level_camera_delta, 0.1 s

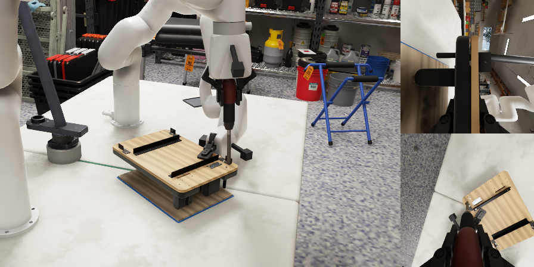R 89 327 981, 8 100 -6, -99 7 -14, 34. L 42 528 1015, -39 2 -92, -2 -100 -2, 24. Camera 610, 2 40 91, 100 -5 0

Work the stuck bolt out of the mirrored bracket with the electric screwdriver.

R499500499502489501467 L495506498504499499476
